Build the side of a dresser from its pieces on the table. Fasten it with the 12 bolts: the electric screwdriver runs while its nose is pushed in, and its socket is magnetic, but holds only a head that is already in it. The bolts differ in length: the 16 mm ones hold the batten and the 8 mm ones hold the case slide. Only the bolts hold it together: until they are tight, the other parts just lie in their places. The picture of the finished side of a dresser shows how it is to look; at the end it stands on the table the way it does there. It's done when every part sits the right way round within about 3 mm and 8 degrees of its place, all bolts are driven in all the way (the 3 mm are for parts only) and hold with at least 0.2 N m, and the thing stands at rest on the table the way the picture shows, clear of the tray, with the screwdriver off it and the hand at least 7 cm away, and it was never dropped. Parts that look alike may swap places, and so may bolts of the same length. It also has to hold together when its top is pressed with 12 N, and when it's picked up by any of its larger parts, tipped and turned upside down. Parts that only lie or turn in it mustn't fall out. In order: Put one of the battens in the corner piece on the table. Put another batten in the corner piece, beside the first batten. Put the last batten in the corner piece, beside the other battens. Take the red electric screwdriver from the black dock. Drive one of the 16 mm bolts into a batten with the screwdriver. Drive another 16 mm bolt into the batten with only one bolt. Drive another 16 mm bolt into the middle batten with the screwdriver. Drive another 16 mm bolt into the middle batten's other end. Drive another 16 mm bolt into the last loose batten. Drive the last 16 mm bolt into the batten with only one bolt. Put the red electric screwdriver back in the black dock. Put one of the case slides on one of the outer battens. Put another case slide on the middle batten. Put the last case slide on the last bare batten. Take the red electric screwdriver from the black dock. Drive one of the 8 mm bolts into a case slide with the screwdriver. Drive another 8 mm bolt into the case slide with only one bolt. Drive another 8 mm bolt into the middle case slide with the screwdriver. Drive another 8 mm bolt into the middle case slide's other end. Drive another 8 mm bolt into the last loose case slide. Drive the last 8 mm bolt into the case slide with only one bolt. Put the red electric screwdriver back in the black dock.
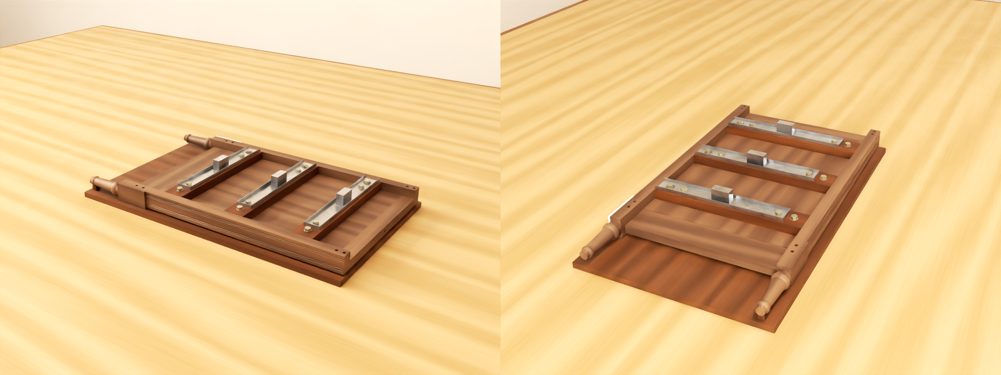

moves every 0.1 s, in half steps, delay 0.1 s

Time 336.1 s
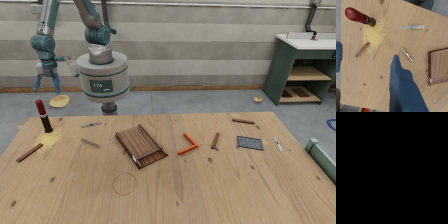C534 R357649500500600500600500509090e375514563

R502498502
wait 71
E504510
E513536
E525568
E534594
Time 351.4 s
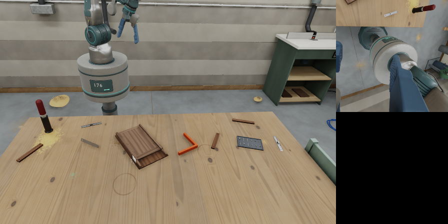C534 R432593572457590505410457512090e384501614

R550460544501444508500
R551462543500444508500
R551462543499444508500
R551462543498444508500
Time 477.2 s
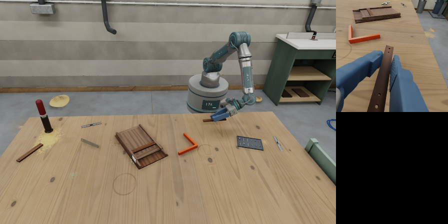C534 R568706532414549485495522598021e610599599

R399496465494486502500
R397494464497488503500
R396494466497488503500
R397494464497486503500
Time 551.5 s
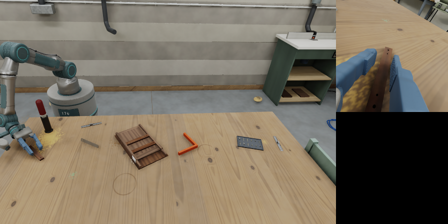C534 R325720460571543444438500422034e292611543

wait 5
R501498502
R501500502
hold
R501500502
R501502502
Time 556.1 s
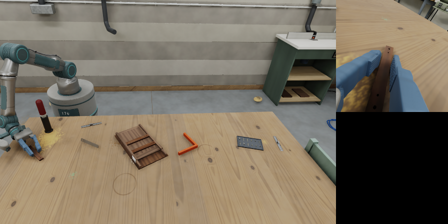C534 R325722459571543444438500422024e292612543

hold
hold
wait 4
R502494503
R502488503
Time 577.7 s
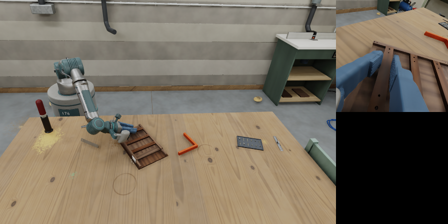C534 R455716509573548549556500417020e366631544

R501500503502500497500
R499500502503500495500
R499502502503500495500
R499500502502500494500
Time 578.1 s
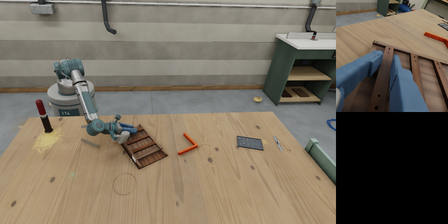C534 R456717509574546550556500417020e366633543

R499500502502500494500
R499500502502500497500
R498502503
hold
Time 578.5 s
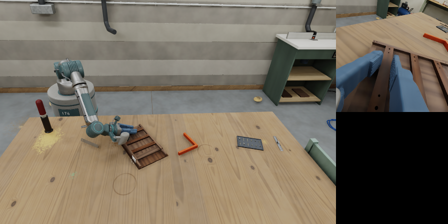C534 R456717509575543550556500417020e366635542

R498500503
R499500502
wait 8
R499500502501500498514
R499500502501500498510
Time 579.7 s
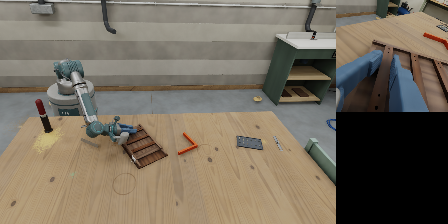C534 R456718509575543550556500417020e366635542

hold
hold
hold
hold
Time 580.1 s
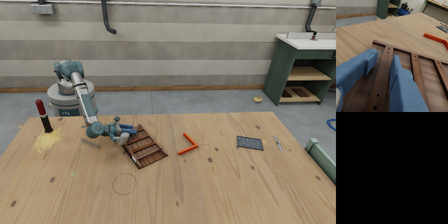C534 R456718509575542551556500417031e366635542

hold
R499496502
R500494500
R500484500
R500474500
R497466501
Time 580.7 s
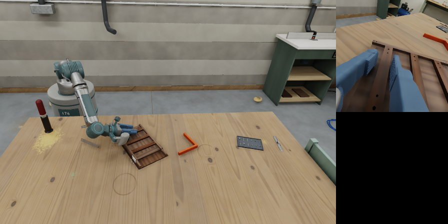C534 R456716509575542551556500417031e366634543

R497466501
R497474501
R499486502
hold
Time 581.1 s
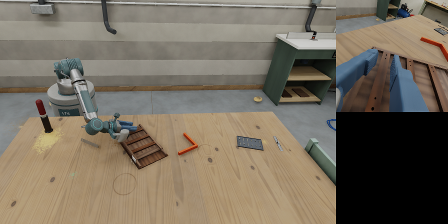C534 R456711508575543551556500417031e365631543

hold
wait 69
R497496501
R497488491
R493478478498500499531
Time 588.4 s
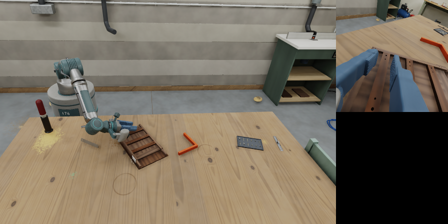C534 R456710508575542551556500417031e365632543

R475464469
R452456467500500500500
R430446468
R417444472
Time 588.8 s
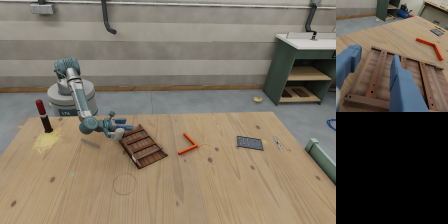C534 R447702501575543550556500417062e359628541

R408442475
R404448480500500500500
R404448485500502500500
R403448486500504500500
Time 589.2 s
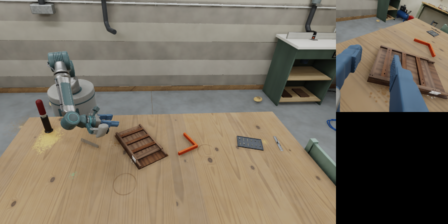C534 R428692496576542549555499416062e348619542

R400446487503506499500
R400448488504510498500
R399450491504512498500
R398450491501512498500
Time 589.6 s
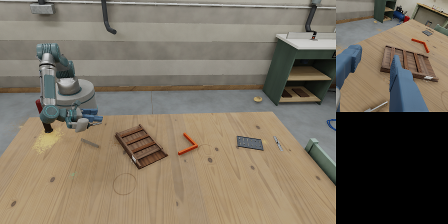C534 R407681493580540544548500412062e335608545

R398452490502512496500
R399454490504512497500
R397456491504512497500
R396456493503514497500
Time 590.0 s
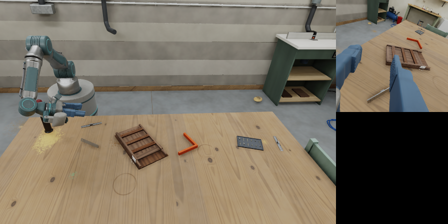C534 R386672491585538537540501408062e322601549

R396460494504516495500
R399464497502516494500
R398468499502516494500
R398468501502516492500
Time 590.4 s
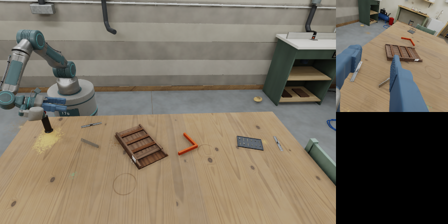C534 R367665489590535528529501404062e314596553

R396470502502518492500
R394472505502518492500
R393478507501520492500
R394486509501520490500
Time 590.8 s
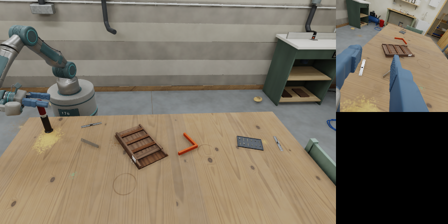C534 R344659490594529516516501401062e302592559

R394494513501522488500
R393504517501524488500
R400518527498524490500
R411534535498524490500
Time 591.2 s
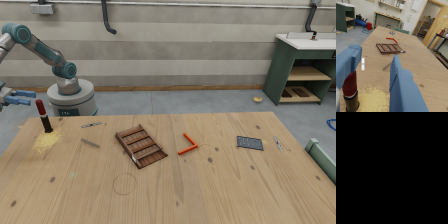C534 R321660492598521499499501400062e290591564

R428554542497520490500
R446572547499516492500
R469578546500508496500
R490574542
